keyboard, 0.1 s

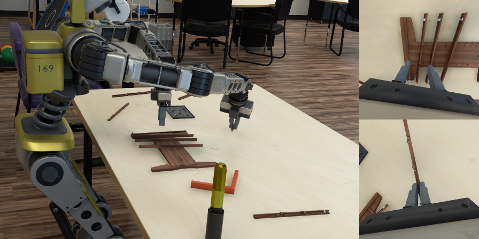R 248 654 1762, 4 90 43, 95 10 -30, 7. L -21 642 1736, -1 100 2, 10 2 -99, 44. Base. Camera 1481, 2 34 94, 100 -7 0

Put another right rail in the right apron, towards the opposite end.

R> a12 r8 s5 i5 e2 j6 x7 L> d5 r8 w2 k1 e7 l4
